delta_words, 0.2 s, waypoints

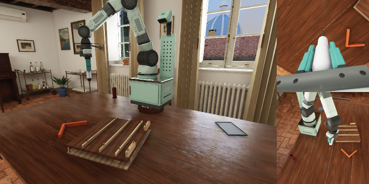R -329 87 989, 0 100 1, 39 1 -92, 34. Camera 406, 0 24 97, 100 1 0

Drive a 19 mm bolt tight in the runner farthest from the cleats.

R right 2 down 2 near 52 ccw 4 close 34
